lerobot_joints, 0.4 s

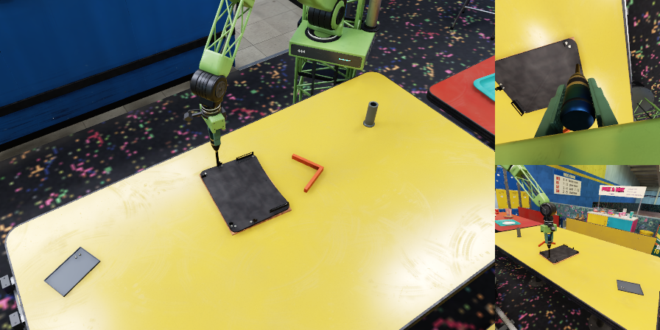R joints 10 45 92 0 42 31, 914 -155 917, 0 0 -100, -66 -75 0, 36. Torso joints 630. Base. Camera 1867 404 1971, -62 -28 -73, -39 92 -3
{"j1.pos": 10.2, "j2.pos": 45.0, "j3.pos": 92.3, "j4.pos": -0.1, "j5.pos": 42.3, "j6.pos": 31.2, "grip.pos": 34, "t1.pos": 630.1, "forward.pos": 0.0, "left.pos": 0.0, "turn_left.pos": 0.0}

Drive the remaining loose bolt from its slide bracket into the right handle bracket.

{"j1.pos": 10.3, "j2.pos": 45.0, "j3.pos": 92.1, "j4.pos": -0.1, "j5.pos": 42.5, "j6.pos": 31.1, "grip.pos": 25, "t1.pos": 630.2, "forward.pos": 0.0, "left.pos": 0.0, "turn_left.pos": 0.0}
